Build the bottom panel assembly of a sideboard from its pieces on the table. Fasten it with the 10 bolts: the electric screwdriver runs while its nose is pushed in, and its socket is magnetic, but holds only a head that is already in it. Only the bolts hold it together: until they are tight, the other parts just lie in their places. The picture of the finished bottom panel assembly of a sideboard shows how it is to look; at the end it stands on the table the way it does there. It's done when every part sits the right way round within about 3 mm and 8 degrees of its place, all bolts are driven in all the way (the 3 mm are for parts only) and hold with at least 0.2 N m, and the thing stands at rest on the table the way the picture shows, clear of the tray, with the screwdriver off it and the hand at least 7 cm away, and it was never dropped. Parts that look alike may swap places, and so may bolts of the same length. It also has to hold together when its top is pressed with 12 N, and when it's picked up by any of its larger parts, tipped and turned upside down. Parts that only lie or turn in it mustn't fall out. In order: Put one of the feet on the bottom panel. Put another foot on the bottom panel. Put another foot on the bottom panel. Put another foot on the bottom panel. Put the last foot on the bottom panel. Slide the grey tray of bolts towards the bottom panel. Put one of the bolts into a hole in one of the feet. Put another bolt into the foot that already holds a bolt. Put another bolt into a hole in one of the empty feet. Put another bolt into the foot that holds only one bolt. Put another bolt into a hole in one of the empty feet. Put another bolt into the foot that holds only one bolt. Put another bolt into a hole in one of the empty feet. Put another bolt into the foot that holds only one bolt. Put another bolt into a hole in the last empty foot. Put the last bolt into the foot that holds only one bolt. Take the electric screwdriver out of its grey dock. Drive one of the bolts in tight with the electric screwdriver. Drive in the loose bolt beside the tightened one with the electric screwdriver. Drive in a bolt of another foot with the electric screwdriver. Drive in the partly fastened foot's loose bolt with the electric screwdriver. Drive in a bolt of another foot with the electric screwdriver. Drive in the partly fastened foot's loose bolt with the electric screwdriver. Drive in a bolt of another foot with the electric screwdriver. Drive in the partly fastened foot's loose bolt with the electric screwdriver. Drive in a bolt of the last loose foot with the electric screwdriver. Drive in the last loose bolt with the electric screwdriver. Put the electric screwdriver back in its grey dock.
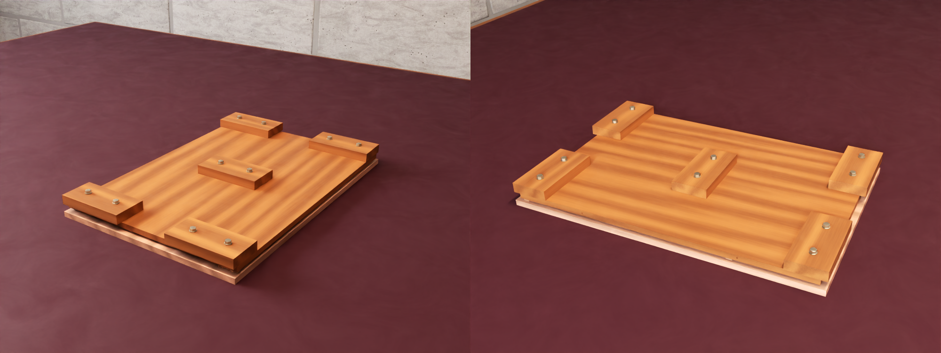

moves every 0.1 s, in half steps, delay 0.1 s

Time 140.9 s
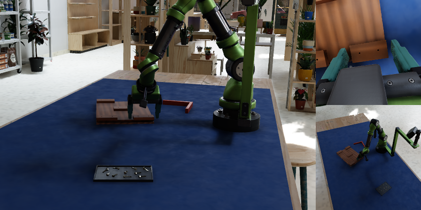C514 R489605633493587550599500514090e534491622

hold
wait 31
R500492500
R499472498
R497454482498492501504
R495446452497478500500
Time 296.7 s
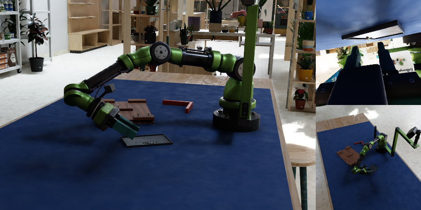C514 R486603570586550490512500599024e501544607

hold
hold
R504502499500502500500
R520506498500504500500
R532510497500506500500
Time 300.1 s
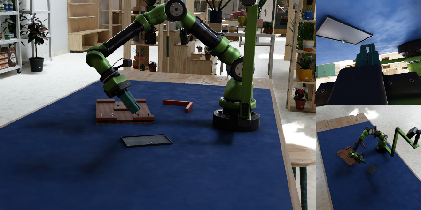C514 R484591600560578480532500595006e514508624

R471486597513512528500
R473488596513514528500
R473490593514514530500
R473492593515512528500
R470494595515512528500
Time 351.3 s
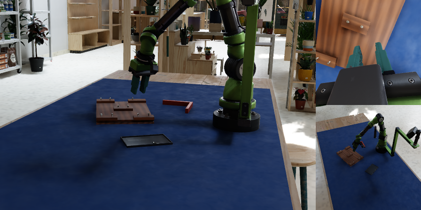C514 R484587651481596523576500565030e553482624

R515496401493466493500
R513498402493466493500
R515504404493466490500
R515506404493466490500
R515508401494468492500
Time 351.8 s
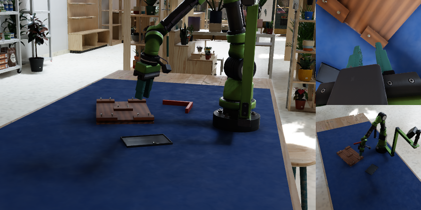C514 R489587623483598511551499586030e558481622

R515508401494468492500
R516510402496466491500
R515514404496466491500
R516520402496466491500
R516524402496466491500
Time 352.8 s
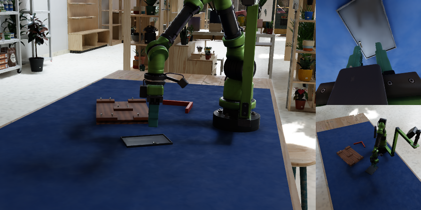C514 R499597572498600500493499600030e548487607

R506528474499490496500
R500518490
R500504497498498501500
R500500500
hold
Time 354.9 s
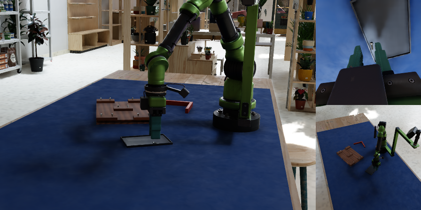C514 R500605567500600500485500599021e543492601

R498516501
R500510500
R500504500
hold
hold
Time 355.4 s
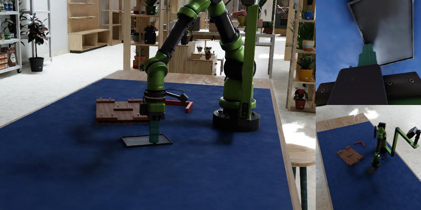C514 R500608567500600500485500599000e541493600

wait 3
R500502500
hold
R500502500
R497502500
R492502499
R487504499
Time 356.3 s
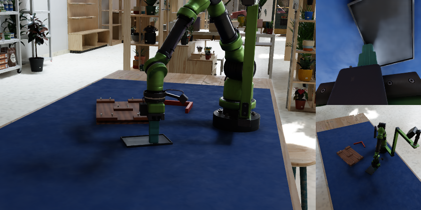C514 R499609567500600500485500599000e540493600

R484502499
R486502500
R484502499
R486502498
R487502499
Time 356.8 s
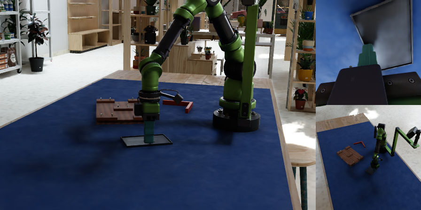C514 R495609566500600500485500599000e538495599

R488500504
R493502510
R497502512
R498500514
R499500516
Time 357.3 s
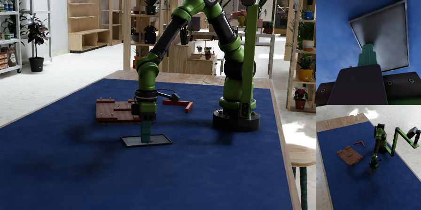C514 R493609569500600500485500599000e537495600

R499502516
R498502514
R500502514
R501502512
hold
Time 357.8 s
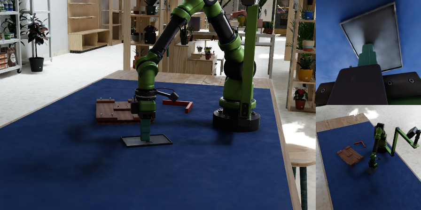C514 R493609572500600500485500599000e537494602

hold
hold
hold
Re491500511
hold
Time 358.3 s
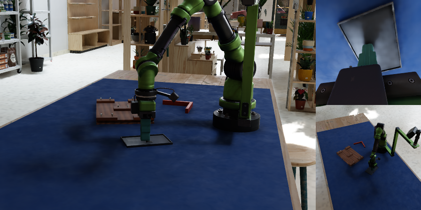C514 R493609573500600500485500599000e536494603

hold
hold
hold
hold
hold
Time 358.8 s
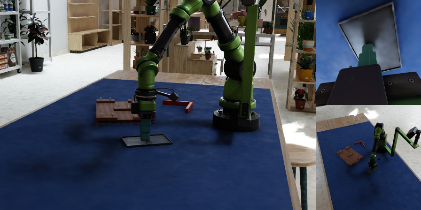C514 R493609573500600500485500599000e536494604

R500498500
R500486500500502497500
R498472501501502494540
R496470501504504478500
R493474500504508458500
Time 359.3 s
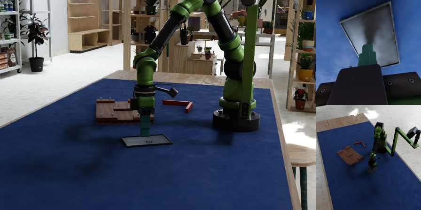C514 R493605573504600501486500599000e537493605

R494480499503510449500
R494484499503510446500
R493486497502510444500
R492490499500510446500
R492494499500510446500
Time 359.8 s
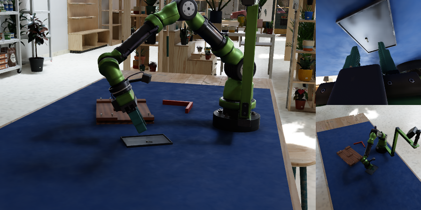C514 R491599572551586502496500600040e521507604

R492496499500508446500
R492498499499508447500
R492504499498508452500
R494516499498506470500e467586516
R497526500500504486500
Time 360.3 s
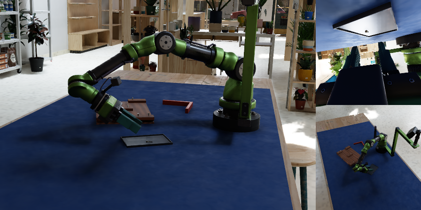C514 R488599572585553497504500600040e504535604

R498518501
R500508500
hold
hold
hold
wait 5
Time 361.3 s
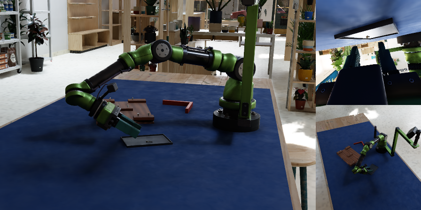C514 R488602572586550496505500600040e502542606

hold
hold
hold
hold
R500500500500500500471
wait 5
R503500500500498500500
R510502500500494500500
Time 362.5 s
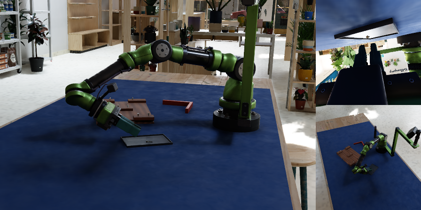C514 R488602572586550496505500600011e502542605

R519506499500486500500
R530510498500480500500
R534512500500478500500
R527514500500482500500
R516514501500488500500
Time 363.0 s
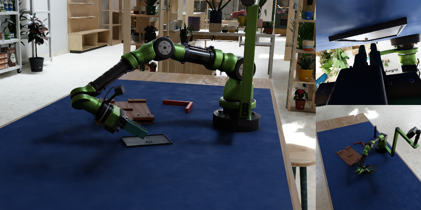C514 R494604572586550508491500600011e504539602

R507514500500494500500
R502512499500498500489
hold
R500502500
hold
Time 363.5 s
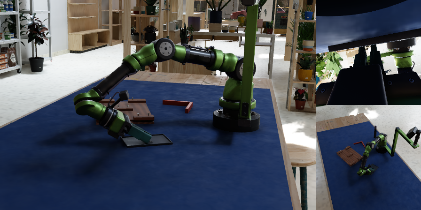C514 R496607572586550513485500599011e504540601

hold
hold
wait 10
R498488501
R500470503
R498456518500508507500
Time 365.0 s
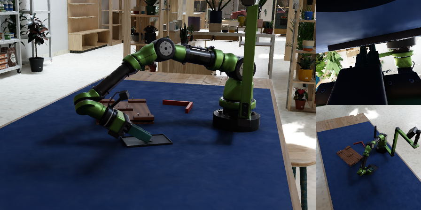C514 R496605572586550513485500599006e504538601

R495452545499522516500
R493456569499534526500
R494464585502540530500
R495470592506542533500
R491474595506544533500
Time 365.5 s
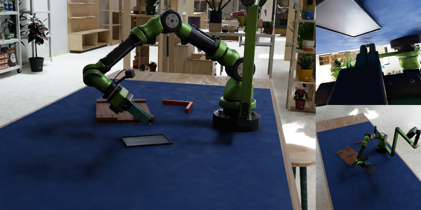C514 R494594589573567491513499599006e514509618

R490478596509544533500
R489482599513542532500
R489484601517542530500
R488486604518544529500
R488490604521544526500
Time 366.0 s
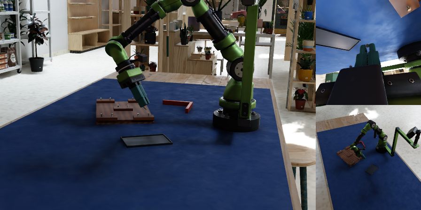C514 R491589616541588475553500585006e532492630

R488492604523544525500
R488494607526544523500
R490496610528544522500
R491500612531546520500
R491502612532546517500
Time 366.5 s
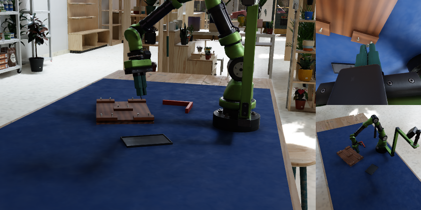C514 R487587646509599486584500554006e543486633

R491504612532544514500
R493508613535544512500
R495512614537544508500
R498514610535544504500
R501516608536544502500
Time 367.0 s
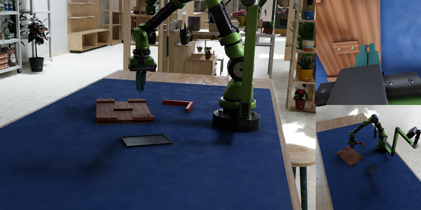C514 R485589678498599517599500513006e538489634

R501516608534542500500
R501520583526532499500
R501528543516516498500
R502524516508506497500
R501512504
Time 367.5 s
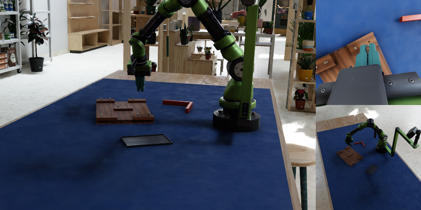C514 R485594698505592538599500485006e528495633

R498502501500500500500
hold
R499500498
hold
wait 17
R502510499
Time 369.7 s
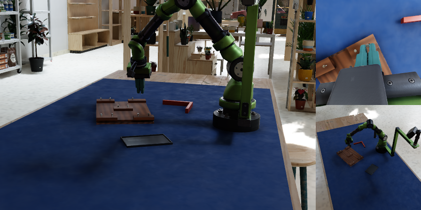C514 R485596699506592539599500484006e526497633

R500524497
R500528497
R502524499
R500518500
R500514500
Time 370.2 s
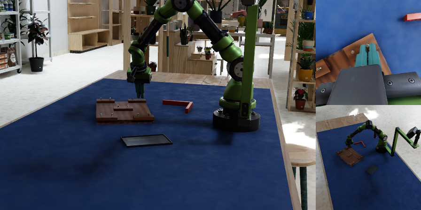C514 R485601698506592539599500484006e524499633

R500508500
hold
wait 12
R500500500500500500514
R500500500500500500512
hold
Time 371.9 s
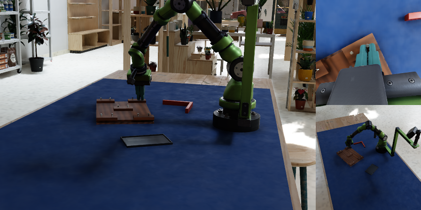C514 R485603698506592539599500484007e523500634

hold
hold
hold
hold
hold
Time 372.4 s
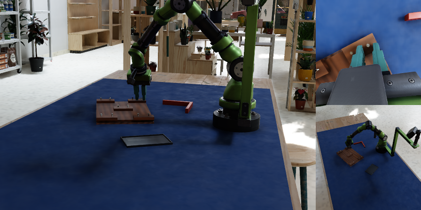C514 R485603698506592539599500484019e523500634

hold
hold
hold
hold
hold
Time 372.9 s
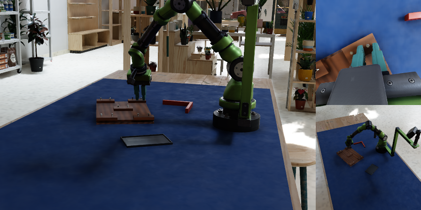C514 R485603698506592539599500484018e523500634

hold
Re496504491
hold
hold
hold
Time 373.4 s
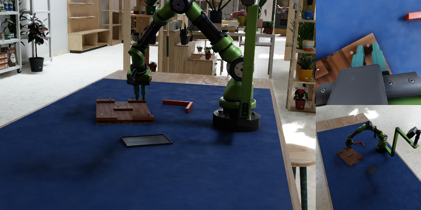C514 R485603698506592539599500484018e522500632

hold
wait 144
R502486499
R504466499500502500540
R525452497498506501540
R554444493498512501540
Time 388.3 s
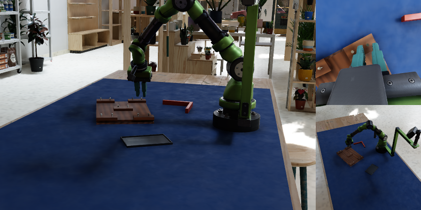C514 R487596698507592538598500482026e527496631

R577446491497520500540
R589452490497522500536
R595458491496524501500
R598460489496524501500
R600462488496524501500
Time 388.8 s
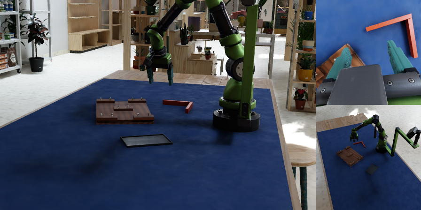C514 R512583696513593533593501463077e547484629

R601464489497526500500
R602468491497526500500
R600472492496526501500
R603476493496526501500
R606478493497526500500
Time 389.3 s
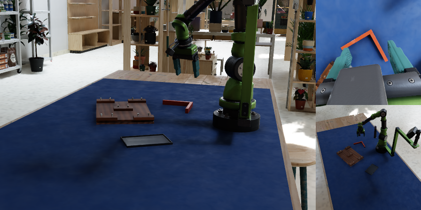C514 R540575694518595526581500442077e579480635

R607482492498526501500
R605486489497526502500
R604490487497528502500
R604494487498528501500
R605496489497526500500e561528454
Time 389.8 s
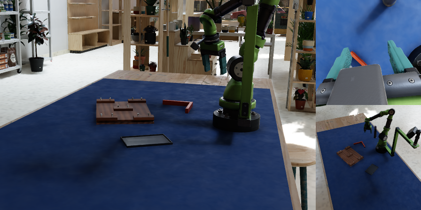C514 R566571692521596519566501425077e604485633

R602498491497524500500
R581498493498520501500
R555498495498516501500
R530498498
R512500499
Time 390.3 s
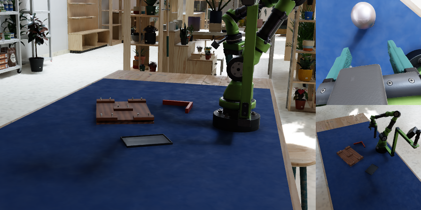C514 R587571691522597513552500414077e615491621

hold
hold
hold
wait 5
R504502502
R515508507
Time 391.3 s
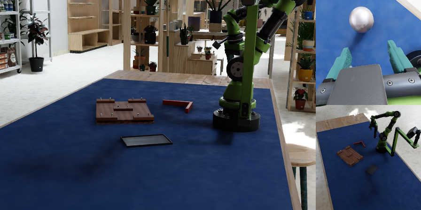C514 R588571691522597513551500414077e615491621

R528514515
R538518522
R542520524
R543518523
R540512521
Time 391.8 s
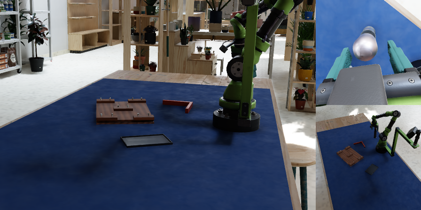C514 R598576696522597513551500414077e614490623

R529508516
R518504512502502499460
R509502506502502499460
R503500500500500500460
hold
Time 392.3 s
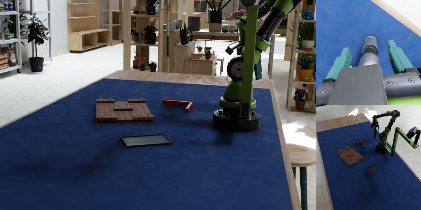C514 R603577699523596514551500414065e614490625

R500500500500500500460
R500500500500500500460
R499500498500500500462
hold
hold
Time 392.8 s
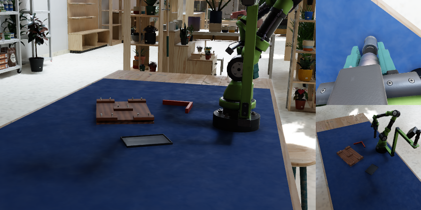C514 R603577699523596514551500414038e614490625

hold
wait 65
R500500500
R499484498
R497464500
R500438503
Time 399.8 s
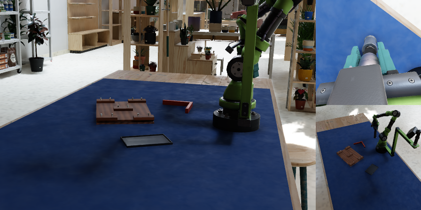C514 R602574699522597513551500414038e614490623

R501420502e497500475
R500414500
R498414504
R485426503500494500500
R468442503500484500500e497498500
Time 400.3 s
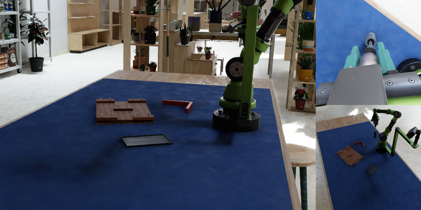C514 R601551699522597514553500415038e612489617

R449462504499474498500
R431480507500468500500
R424490507500466500500
R424494507500464500500e501498526
R424494507500464500500
